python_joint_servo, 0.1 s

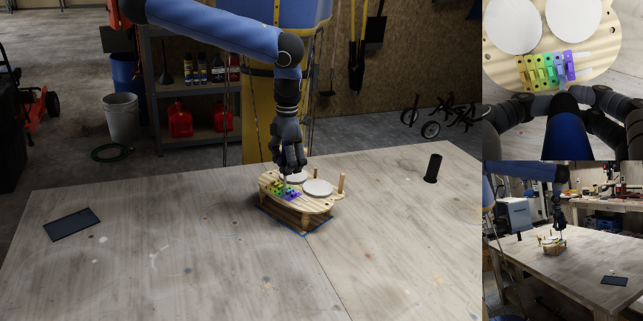R joints 76 4 -102 91 -76 -17 134, 643 190 188, 4 3 -100, 74 68 5, 9, tips 0 -18 158, 15 15 160, -15 12 160. Torso joints 941. Base. Camera 1640 344 793, -83 -24 -50, -28 96 0
arm.servo_j([1.328, 0.066, -1.776, 1.591, -1.324, -0.295, 2.344])
arm.gripper.move(0.009)
arm.move_thumb(0.000, -0.018, 0.158)
arm.move_index(0.015, 0.015, 0.160)
arm.move_middle(-0.015, 0.012, 0.160)
torso.move(0.941)
base.move(0.000, 0.000, 0.000)

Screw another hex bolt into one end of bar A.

arm.servo_j([1.353, 0.060, -1.808, 1.595, -1.301, -0.269, 2.359])
arm.gripper.move(0.001)
arm.move_thumb(0.000, -0.001, 0.147)
arm.move_index(0.015, -0.003, 0.149)
arm.move_middle(-0.015, 0.002, 0.155)
